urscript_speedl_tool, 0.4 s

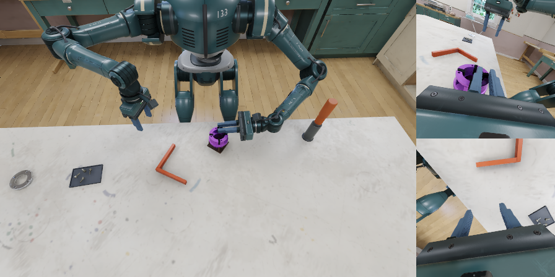R -246 581 474, 0 100 0, -31 0 -95, 60. L 43 638 481, -99 11 -2, -3 -8 100, 15. Base. Camera 724, -1 83 56, 100 1 0

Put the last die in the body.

speedl(in_tool([0.000, 0.000, 0.000, 0.00, 0.00, 0.00]), a=5) # right
rq_move(116) # right
speedl(in_tool([-0.002, 0.002, 0.000, 0.00, 0.00, 0.00]), a=5) # left
rq_move(255) # left
set_base([0.000, 0.000, 0.000])
